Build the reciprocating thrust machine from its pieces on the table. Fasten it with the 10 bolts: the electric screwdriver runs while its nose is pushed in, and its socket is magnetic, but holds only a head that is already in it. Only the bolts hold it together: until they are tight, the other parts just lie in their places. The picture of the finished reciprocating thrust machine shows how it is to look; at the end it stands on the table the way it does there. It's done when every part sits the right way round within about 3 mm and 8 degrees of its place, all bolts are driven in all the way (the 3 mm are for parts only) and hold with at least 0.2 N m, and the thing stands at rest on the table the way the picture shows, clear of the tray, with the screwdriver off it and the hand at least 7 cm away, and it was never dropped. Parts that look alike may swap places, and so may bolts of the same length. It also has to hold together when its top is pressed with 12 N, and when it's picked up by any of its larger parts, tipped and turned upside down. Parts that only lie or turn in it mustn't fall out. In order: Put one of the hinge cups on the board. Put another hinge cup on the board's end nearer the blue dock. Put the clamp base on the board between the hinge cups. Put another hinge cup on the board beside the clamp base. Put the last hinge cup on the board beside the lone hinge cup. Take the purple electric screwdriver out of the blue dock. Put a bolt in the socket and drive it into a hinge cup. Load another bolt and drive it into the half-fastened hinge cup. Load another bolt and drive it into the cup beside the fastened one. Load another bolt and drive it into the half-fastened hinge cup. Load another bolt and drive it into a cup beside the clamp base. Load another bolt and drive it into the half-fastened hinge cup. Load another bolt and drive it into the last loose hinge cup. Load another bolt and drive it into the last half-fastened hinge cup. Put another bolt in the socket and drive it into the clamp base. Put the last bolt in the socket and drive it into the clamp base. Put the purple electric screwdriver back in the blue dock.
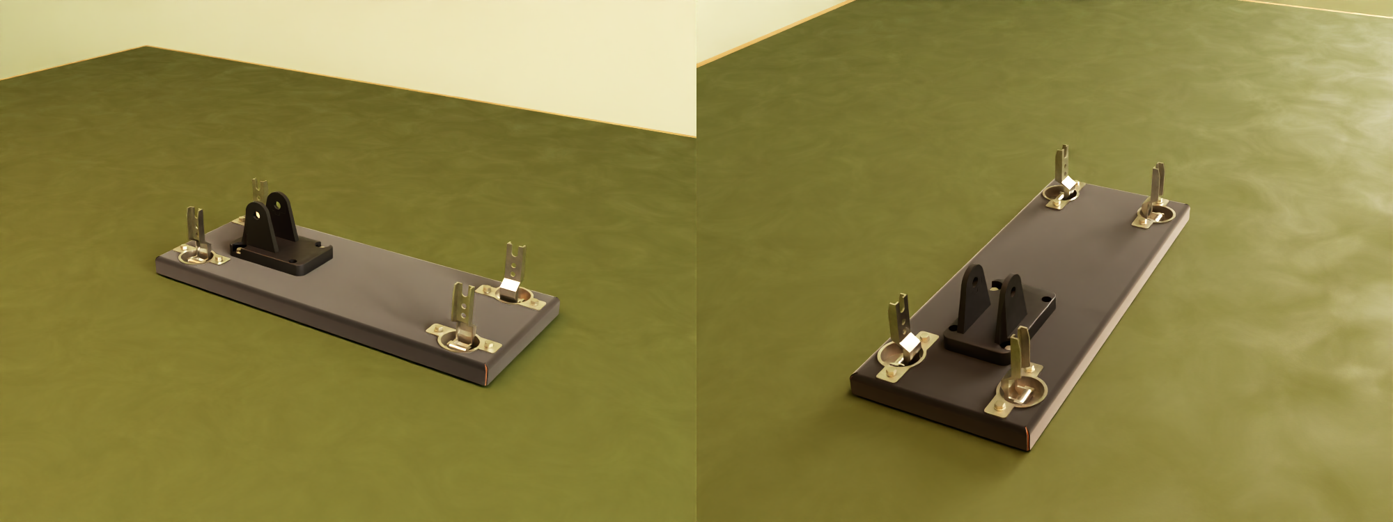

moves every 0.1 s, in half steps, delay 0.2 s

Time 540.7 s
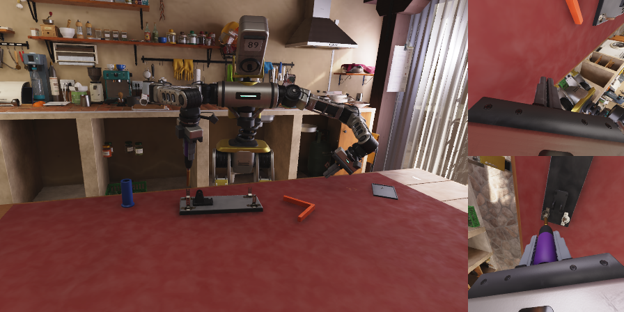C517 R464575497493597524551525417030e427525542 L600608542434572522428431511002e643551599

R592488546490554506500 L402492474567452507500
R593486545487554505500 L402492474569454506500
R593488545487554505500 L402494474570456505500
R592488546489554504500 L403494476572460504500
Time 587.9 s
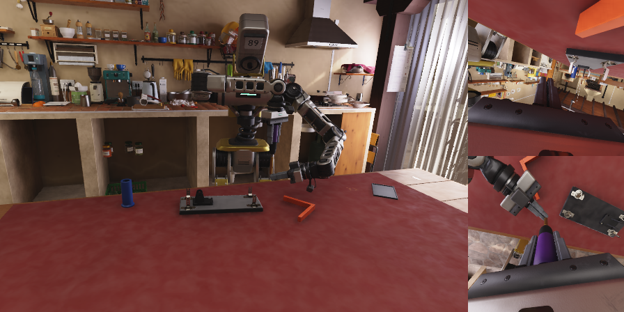C517 R542570529500600501427500432030e470514535 L542606529409531528471500404002e620573578

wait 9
R500502500
R500498500
R500494500499496498500
R500494500499466498500
R502496499500428500500
R500498500500408500500
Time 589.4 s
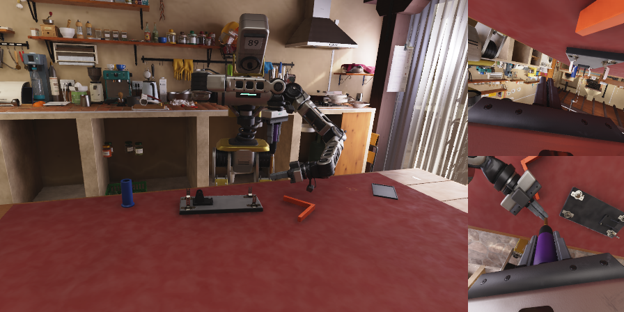C517 R542569529500600500430500429030e470513535 L542606529409530528471500404002e620573578

R500498500500402500500
R500498500500402500500
R500498500500404500500
R500498500500404500500
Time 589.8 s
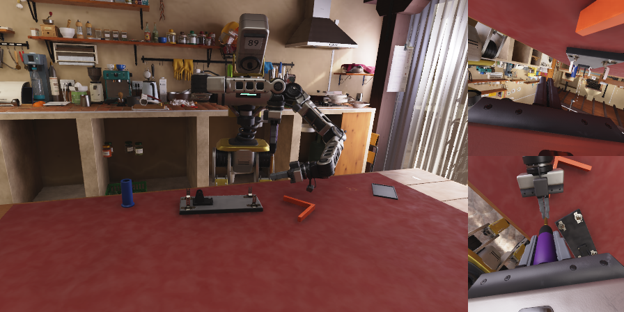C517 R542569529500600500491500400030e470515535 L542606529409530528471500404002e620573578

R500498500500404500500
R500502500500434500500
R500504500500478500500
R500504500500532500500
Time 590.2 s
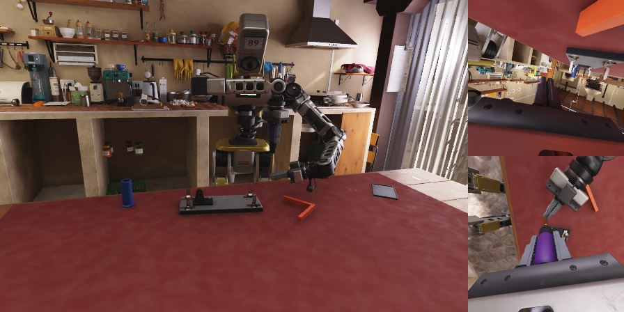C517 R542569529500600500557500418030e470517535 L542606529409530528471500404002e620573578

R500504500500576500500
R501502502500598500500
R501502502500604500500
R501502502500604500500
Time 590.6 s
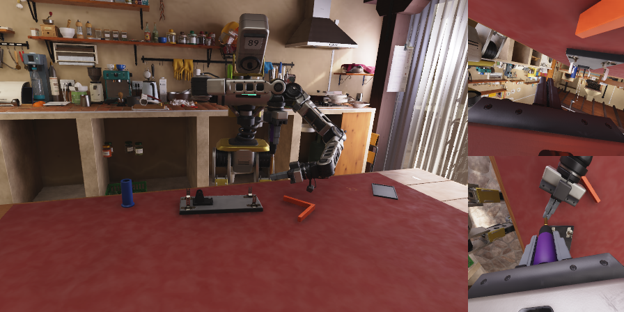C517 R542569529500600500528500404029e470517535 L542606529409531528471500404002e620573578

R500502500499604498500
R500502500499604498500
R498500501500600500500
R501500502500560500500
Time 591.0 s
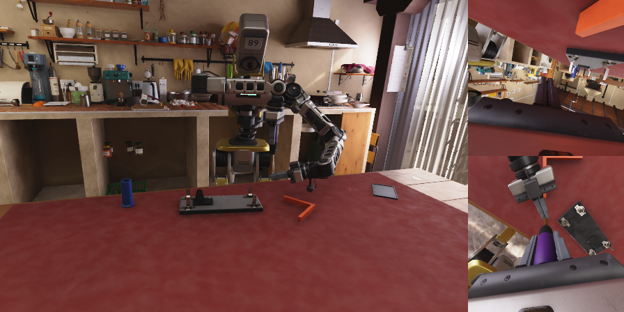C517 R542570529500600500452500412029e470516535 L542606529409531528471500404002e620573578

R501500502500510500500
R501500502500490500500
hold
hold
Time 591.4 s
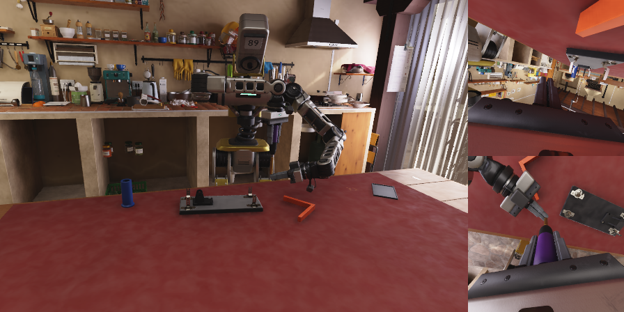C517 R542570529500600500426500433030e470515535 L542606529409531528471500404002e620573578

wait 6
R500498500
hold
hold
R500500500
hold
hold
hold
hold
L500500500500500500514
L500500500500500500507
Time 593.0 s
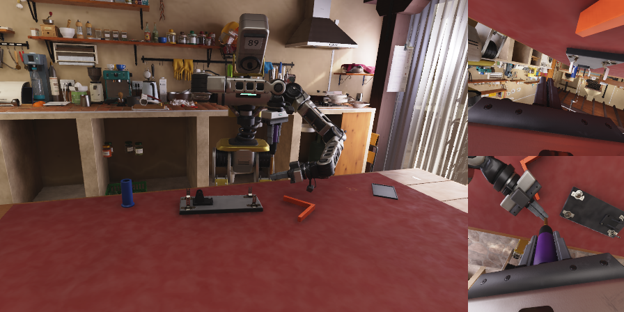C517 R542570529500600500427500432030e470515535 L542606529409531528471500404002e620573578

hold
hold
hold
hold
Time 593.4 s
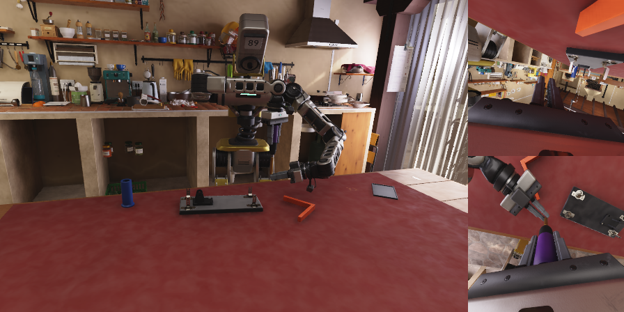C517 R542570529500600500427500432030e470515535 L542606529409531528471500404008e620573578

hold
hold
R497492499500498500500 L506500499
R494480497500496500500 L522500494
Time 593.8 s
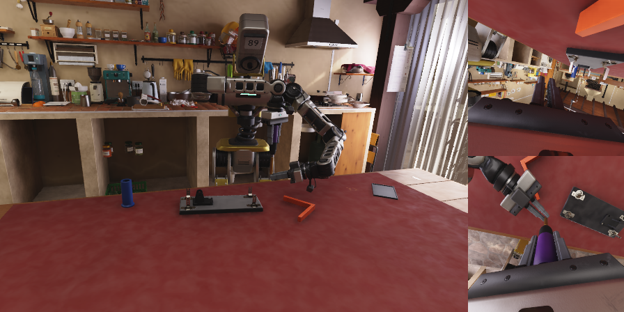C517 R542570529500600500427500432030e470515535 L542606529409531528471500404008e620573578

R478478490500486500500 L533498490
R452490477500472500500 L533498490
R427502466500458500500 L523498491
R415504462500452500500 L511500496
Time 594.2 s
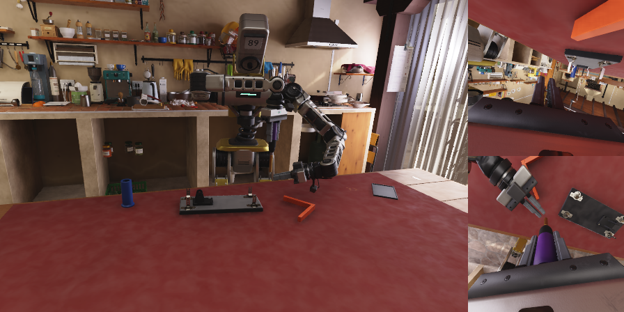C517 R540567528500600500431500428030e468513535 L546606528409531528471500404008e621572578

R410502460500450500500
R409502458501448502500 L500500500
R409504456501448502500
R412506456500448500500
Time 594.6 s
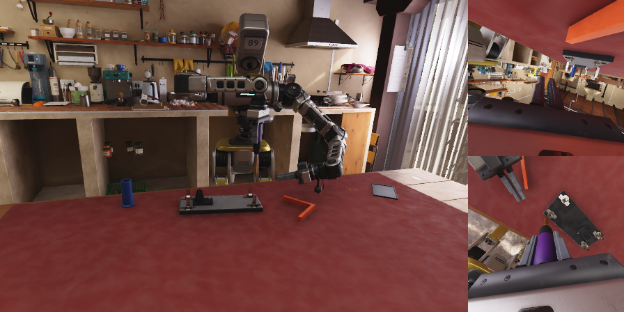C517 R522568520500600500459500409030e451516535 L549606527409530528471500404008e621572578

R410508457500448500500
R409508458500450500500
R410506457500450500500e442504524
R413504458498448501500
